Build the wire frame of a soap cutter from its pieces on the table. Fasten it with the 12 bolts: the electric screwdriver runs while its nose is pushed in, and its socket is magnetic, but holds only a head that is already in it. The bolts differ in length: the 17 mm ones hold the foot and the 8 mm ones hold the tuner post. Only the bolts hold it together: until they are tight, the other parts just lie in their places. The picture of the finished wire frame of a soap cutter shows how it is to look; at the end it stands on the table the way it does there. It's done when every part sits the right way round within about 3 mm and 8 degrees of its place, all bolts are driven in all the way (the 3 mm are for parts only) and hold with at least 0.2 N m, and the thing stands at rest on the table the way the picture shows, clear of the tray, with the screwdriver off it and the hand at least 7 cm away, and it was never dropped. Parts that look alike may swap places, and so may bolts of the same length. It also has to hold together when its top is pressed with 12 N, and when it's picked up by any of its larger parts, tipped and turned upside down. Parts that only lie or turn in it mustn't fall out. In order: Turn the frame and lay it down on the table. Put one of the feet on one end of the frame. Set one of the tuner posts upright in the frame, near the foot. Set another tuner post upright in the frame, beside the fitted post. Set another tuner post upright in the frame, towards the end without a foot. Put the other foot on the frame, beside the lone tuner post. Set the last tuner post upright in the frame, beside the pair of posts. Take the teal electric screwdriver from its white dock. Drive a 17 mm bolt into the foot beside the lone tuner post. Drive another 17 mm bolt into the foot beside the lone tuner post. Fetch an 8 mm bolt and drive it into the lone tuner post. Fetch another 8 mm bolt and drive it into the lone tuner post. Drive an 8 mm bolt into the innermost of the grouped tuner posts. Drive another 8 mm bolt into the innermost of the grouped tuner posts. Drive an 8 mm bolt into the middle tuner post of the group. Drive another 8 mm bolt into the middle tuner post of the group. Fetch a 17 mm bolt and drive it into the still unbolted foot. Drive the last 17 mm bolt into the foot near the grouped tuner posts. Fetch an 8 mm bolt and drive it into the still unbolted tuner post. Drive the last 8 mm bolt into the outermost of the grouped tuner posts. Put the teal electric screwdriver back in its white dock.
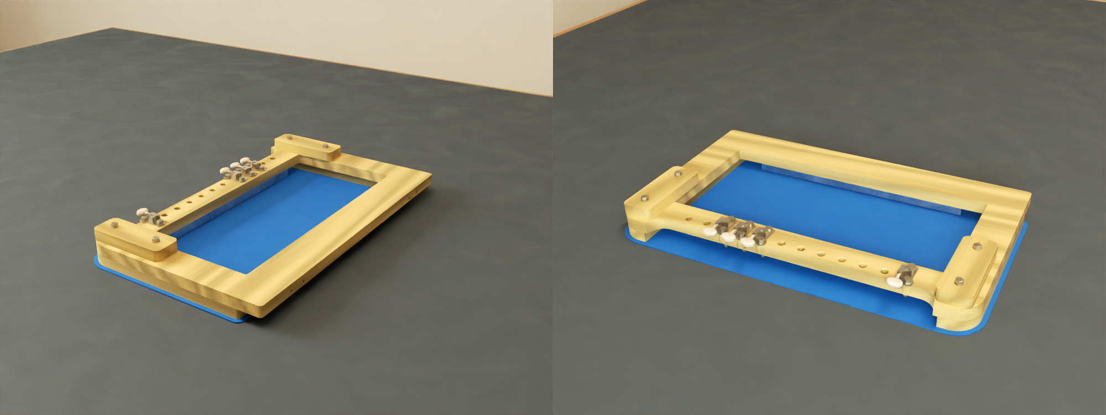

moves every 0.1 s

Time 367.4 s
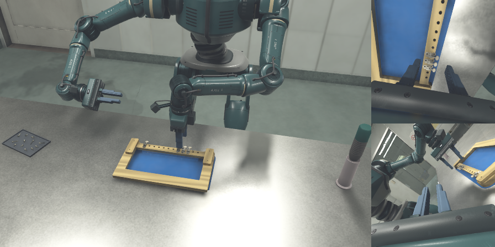C537 R441672516597501477481559422016e399639595 L496694479499600501523499597053e569646501

L535482489500493500500
L541479488500492500500
L543478487500491500500
L543478487500491500500e539484493
L543478487500491499500
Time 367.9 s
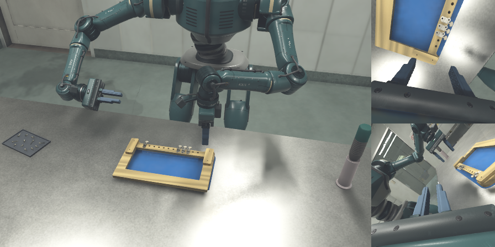C537 R441672516597501477481559422016e399639595 L519682472499600500507500600070e588642498

L544478487500491499500e539476496
L544477487501492500500e539475498
L544476486501492500500e537478501
L544478487500491500500e536477504
L544478487500491500500
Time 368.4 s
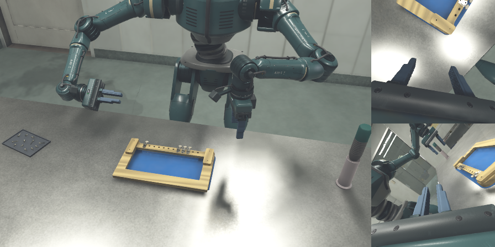C537 R441672516597501476481559422016e399639595 L543670465499600500490500600070e609630499

L544478487500491500500
L544478487501491500500
L543477487500492499500e525483509
L543476486500492499500e525476509
L543476486500491500500
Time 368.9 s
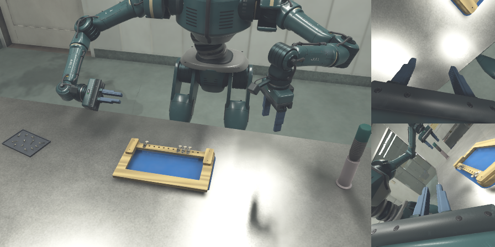C537 R441672516597501477481559422016e399639595 L566657458499600500475499597070e624620504

L544476486500491500500
L544478487500492500500
L544480486500492500500
L546483485500493499500
L547488485500494499500
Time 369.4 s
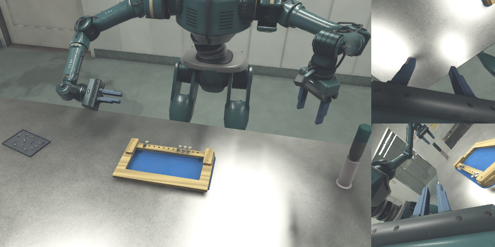C537 R441672516597501476481559422016e399639595 L591646451499600500460499592070e633614510

L548493486500496500500e511491509
L549497486500498500500
L549500485500499499500
L547503484500499499500
L541504486
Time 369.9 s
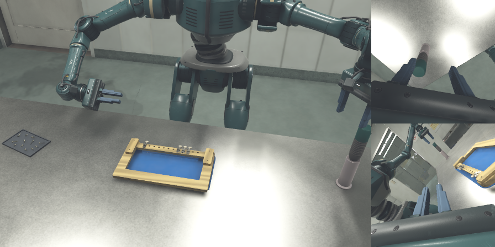C537 R441672516597501476481559422016e399639595 L617644443498600501456498590070e636611513

L529503490
L518502494
L508501497
hold
hold
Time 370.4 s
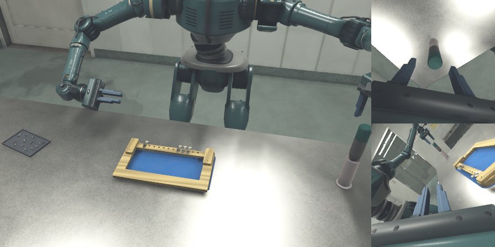C537 R441672516597501477481559422016e399639595 L626645440499600501456499590070e636611512

hold
hold
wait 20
L500503501
L500509502
L500519502
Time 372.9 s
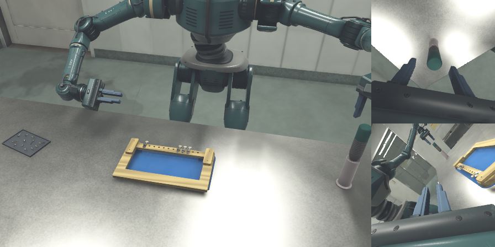C537 R441672516597501477481559422016e399639595 L626647441499600501456499590070e636611513

L500532503
L500542503
L500542501
L499536500e502508504
L499524500
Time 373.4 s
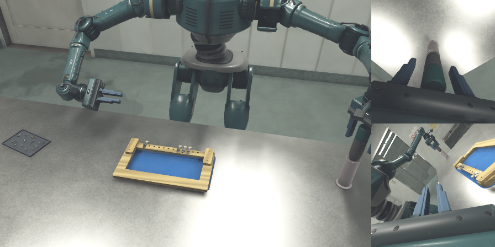C537 R441672516597501477481559422016e399639595 L626667442499600501456499590070e638618516

L500512500
hold
hold
L500500500500500500460
L500500500500500500460
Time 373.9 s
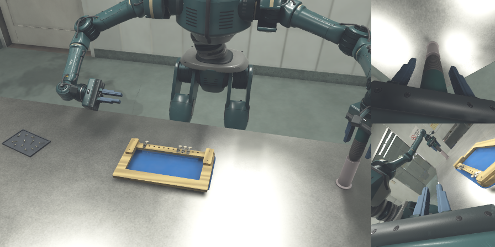C537 R441672516597501477481559422016e399639595 L626670442499600501456499590070e638618516

L500500500500500500460
L500500500500500500460
L500500500500500500460
L500500500500500500460
hold
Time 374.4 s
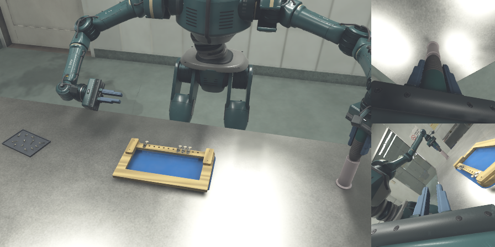C537 R441672516597501477481559422016e399639595 L626670442499600500456499590036e638618516

hold
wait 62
R499501499501500501540 L500496500
R498501498503500502540 L500490500
R495502496506500505540 L500479500
R492505493510501508540 L500468501
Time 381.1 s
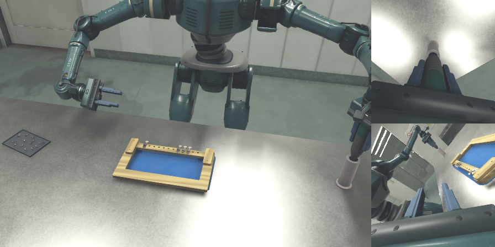C537 R439672514597508477477563426041e398638594 L626664442499600501456499590036e638617516

R489507490514502511540 L500461501
R487508489517502513540 L500460500
R485508488518503515540 L499461500
R484508488518504515540 L499462500
R484508488517505515532 L494463500
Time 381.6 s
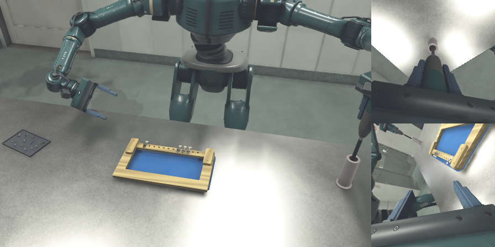C537 R433676508591536478458574447082e397633590 L626646442499600501456499590036e637611514

R484508488517506515500 L482467501
R484508488517507515500 L468477503
R484508488516508516500 L457489504500498500500e493494494
R484508488515509516500 L452498504500495500500e493494494
R483507488515510516500 L449501505500491500500e490494492
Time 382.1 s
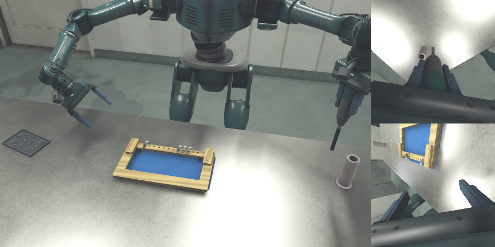C537 R424681500571569483429568481105e396628584 L606636443500600500451500587036e633607510

R483508489515510515500e499497486 L450501504500487501500e488495490
R483506488514511516500 L449499504500485501500
R483507489513511517500 L450500504500484500500e482494487
R482504488511512517500e502496484 L450499504500484500500
R482507489511513517500 L451502505500483501500e477495486
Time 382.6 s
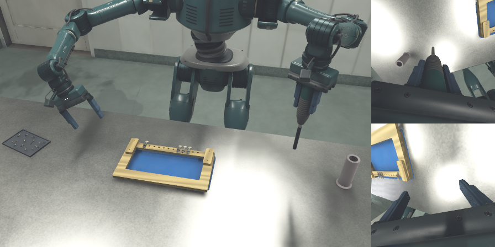C537 R414685494543590490411544512105e397625576 L579637445499600500428500570036e624605503

R482507489511513516500e503501483 L450502504500483500500
R482503488509513517500 L450498503500484500500e472493486
R482507490509514517500e504501482 L451500504500484500500e472489488
R482503488507513517500 L452497503499484501500
R484505491506512516500 L459501503500486500500e473495491
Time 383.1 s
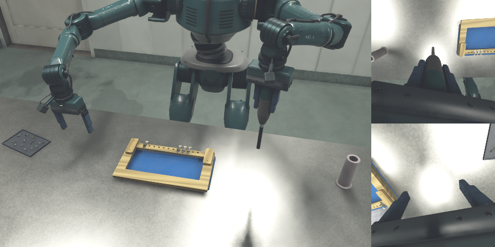C537 R405688487512599499409512540105e400625565 L552637447500600500411500545036e609602495

R487501491503510513500 L467499502500489501500
R492502495502506509500 L479500502500493500500
R496501498502503505500 L488500501500496500500
hold
hold
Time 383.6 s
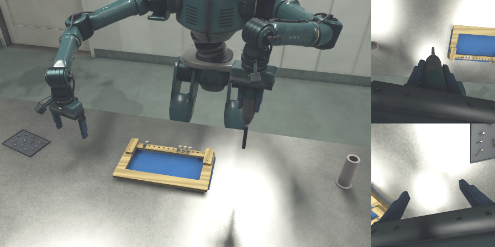C537 R402689485500600502412500547105e402624561 L544638447500600500407500536036e601601493

R500500500
hold
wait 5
B500499500
B500495500
B500490500
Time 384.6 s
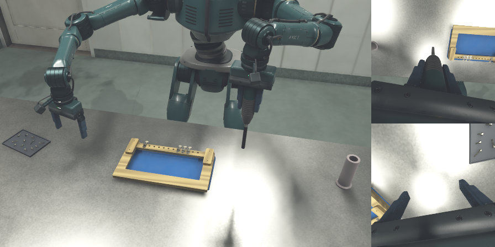C537 R400689485500600501412500547105e401624561 L543638448499600500407500536036e600601493

B500484500
B500479500
B500474500
B500470500
B500467500
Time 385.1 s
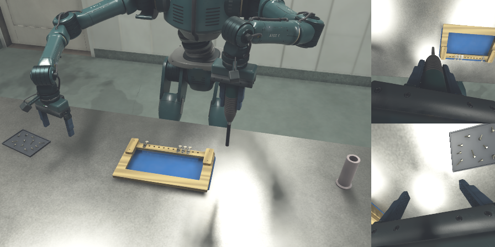C537 R387689488500600501412500547105e390624563 L530638451500600500407500536036e589601496

B500465500
B500464500
B501464500
B501465500
B500467500
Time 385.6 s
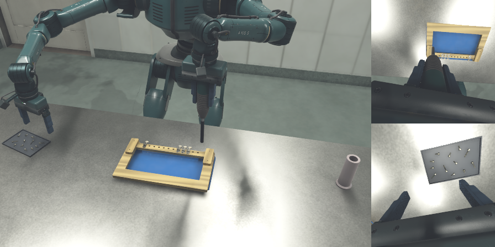C537 R368689492500600501412500547105e371624568 L511638455500600500407500536036e570601500

B500470500
B500473500
B500477500
B500481500
B500487500
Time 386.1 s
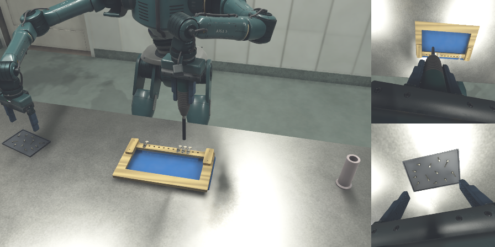C537 R356689495501600501412500547105e357624571 L499638458500600500407500536036e556601503

B500493500
hold
hold
hold
hold
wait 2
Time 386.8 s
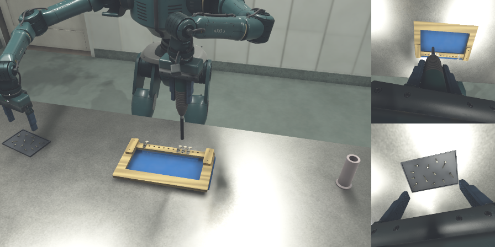C537 R355689496500600501412500547105e355624571 L497638458500600500407500536036e554601503

hold
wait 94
R500500500500501500460
R498502500500503500460
R496504500500506500460
R494508499500511500460
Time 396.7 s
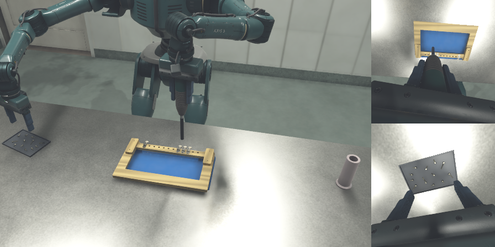C537 R354690495501600501415500553080e355624571 L497638458500600500407500536036e554601503

R492510499500515500460
R490512499500517500460
R489513499500518500460
R489514499500519500460
R489513498500519500461
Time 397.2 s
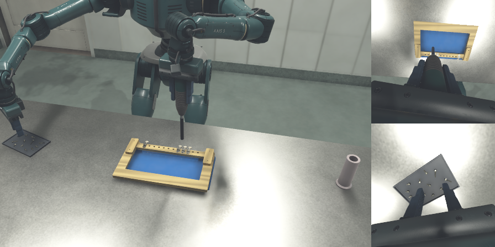C537 R348697495501600501438500578035e357627569 L497638458500600500407500536036e554601503

R489512498500518501500
R491511499500515501500
R494511500500510500500
R497510500499506500500
R499506500
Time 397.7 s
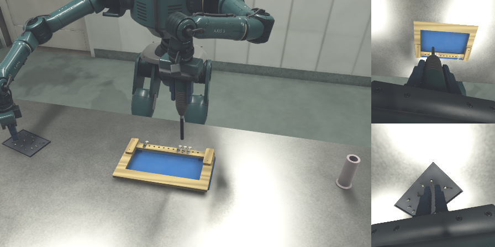C537 R344702494501600501455500589009e360629567 L497638458500600500407500536036e554601503

R500502500
hold
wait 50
R500502500
R500505500500499500500
R500506500
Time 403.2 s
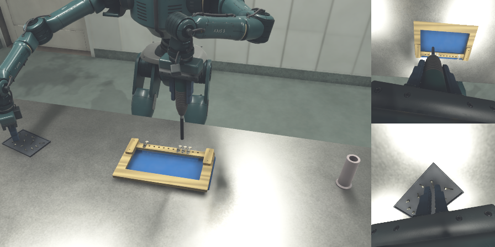C537 R344704494501600501454500589009e360630566 L497638458500600500407500536036e554601503

R500505500500499500500
R500504500
R500504500
hold
hold
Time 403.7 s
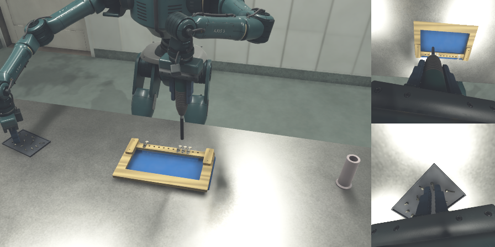C537 R344706494501600501454500589009e361631566 L497638458500600500407500536036e554601503

R500499500500500500503
R500499500500500500503
R500500500500500500495
hold
R500500501
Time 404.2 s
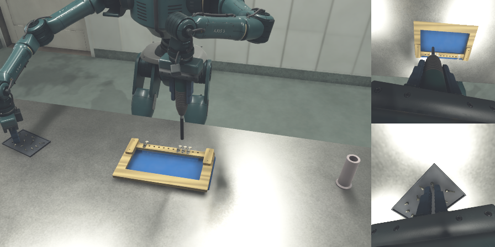C537 R344706494501600501454500589004e361631566 L497638458500600500407500536036e554601503

hold
hold
R499500499
R497500499
R498501499
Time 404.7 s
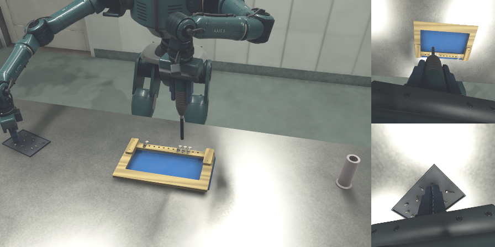C537 R344706494501600501454500589004e361631565 L497638458500600500407500536036e554601503

R499502499
hold
hold
R500500500500500500495
hold
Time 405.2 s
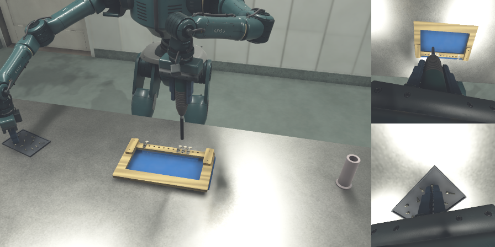C537 R343707493501600501454500589003e362631565 L497638458500600500407500536036e554601503

hold
hold
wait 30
R500498500
R500492500
R502483500500499499500
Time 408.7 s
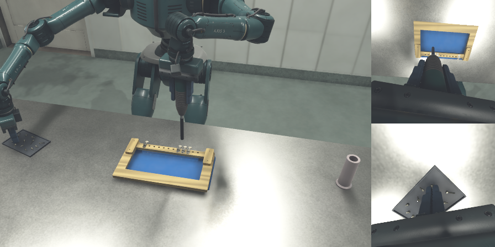C537 R343706493501600501454500589002e361631565 L497638458500600500407500536036e554601503

R507474499498496498500
R514472498496491495500
R526482496493485492500
R536494494490480489500
R541499494488476488500
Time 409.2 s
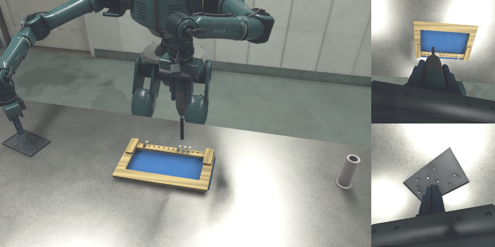C537 R354695492513599492437514576002e357628571 L497638458500600500407500536036e554601503

R544498494485474488500
R545498494483475489500
R546499493482475489500
R546498493480475490500
R545497493479477492500
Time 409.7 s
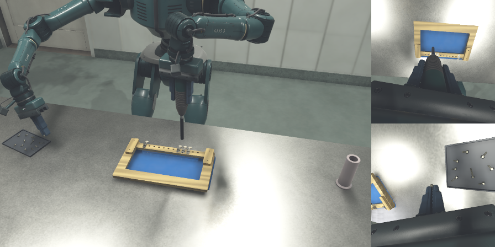C537 R377694489538590477417544535002e355633578 L497638458500600500407500536036e554601503

R544497493477478493500
R546497493476479493500 L498499501
R545496493475480494500 L493500503
R543496493474481495500 L486501506
R543496494473483496500 L475503510
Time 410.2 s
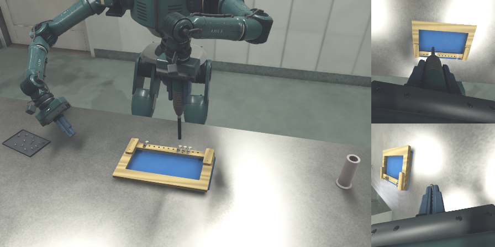C537 R404692486562567460422556473002e358642582 L494638459500600500407500536036e552601503

R544496494472484496500 L465505514
R544495493470485497500 L459506516
R543495494470487498500 L458506517
R543495495469489498500 L458506517
R542495495469491498500 L458506517e468499499
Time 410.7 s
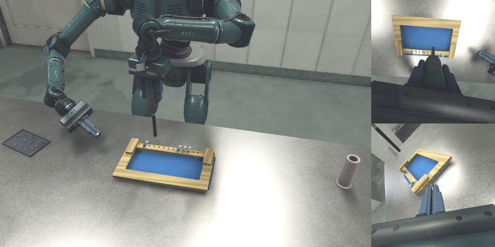C537 R428689483578537449438532429002e369657584 L473642467500600500407500536036e538603501

R539495495471493499500 L458507517
R537496494474495500500 L458506517
R537497489481497500500 L462506515
R534498485489498500500 L470505512
R525498486495499500500 L484505507
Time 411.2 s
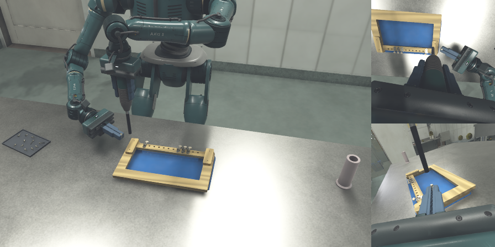C537 R447687479583515446445502417002e386669581 L452646475500600500407500536036e521604502

R516499491498500500500 L493505503
R507500496
hold
hold
hold
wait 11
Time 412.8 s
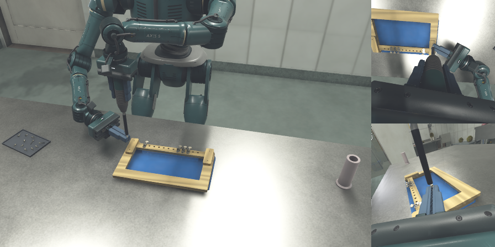C537 R452687477583514445445500417002e389670578 L451647476500600500407500536036e520605502

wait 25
L500499499
L501500498
L501501498
L501501499
L500501500
